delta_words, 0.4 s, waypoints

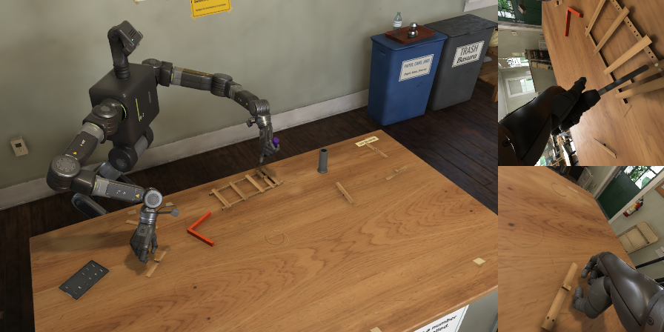R -415 1206 1094, 0 100 0, -34 1 -94, 9, tips 18 30 107, 18 65 108, 7 43 74, -10 40 66, -21 39 60. L 78 1088 1533, 69 69 -21, 47 -21 85, 0, tips 63 -97 79, 21 -34 82, 5 -28 68, -11 -27 64, -29 -45 75. Base. Camera 2001, -3 59 80, 100 5 0

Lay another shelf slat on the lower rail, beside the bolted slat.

R right 16 down 33 away 4 open 1t500501500i500500500m500500499r500499499l500500500 L up 1 tipaway 0t501501501i500500496m500499497r500499497l500500499 B500500500
